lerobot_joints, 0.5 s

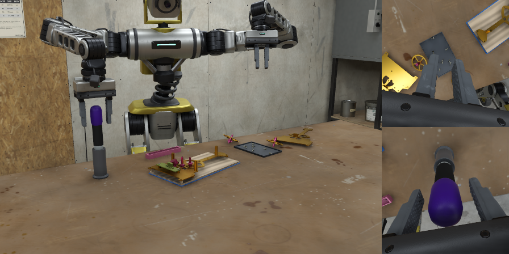R joints 105 41 -113 73 -75 82 14, 535 -283 174, -3 -1 -100, 25 -97 0, 62. L joints 105 78 -78 126 -86 89 33, 396 289 307, 41 -11 -90, -26 -97 0, 20. Torso joints 375. Base. Camera 1697 -264 450, -94 22 -25, 22 97 -1
{"right_j1.pos": 105.1, "right_j2.pos": 40.7, "right_j3.pos": -113.5, "right_j4.pos": 73.3, "right_j5.pos": -74.8, "right_j6.pos": 82.4, "right_j7.pos": 14.1, "right_grip.pos": 56, "left_j1.pos": 104.7, "left_j2.pos": 78.3, "left_j3.pos": -77.7, "left_j4.pos": 125.7, "left_j5.pos": -85.6, "left_j6.pos": 88.8, "left_j7.pos": 33.5, "left_grip.pos": 18, "t1.pos": 375.3, "forward.pos": 0.0, "left.pos": 0.0, "turn_left.pos": 0.0}

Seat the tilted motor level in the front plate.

{"right_j1.pos": 112.4, "right_j2.pos": 39.3, "right_j3.pos": -110.0, "right_j4.pos": 69.5, "right_j5.pos": -71.9, "right_j6.pos": 92.8, "right_j7.pos": 12.5, "right_grip.pos": 56, "left_j1.pos": 104.7, "left_j2.pos": 78.3, "left_j3.pos": -77.7, "left_j4.pos": 125.6, "left_j5.pos": -85.6, "left_j6.pos": 88.8, "left_j7.pos": 33.5, "left_grip.pos": 18, "t1.pos": 375.3, "forward.pos": 0.0, "left.pos": 0.1, "turn_left.pos": 0.0}
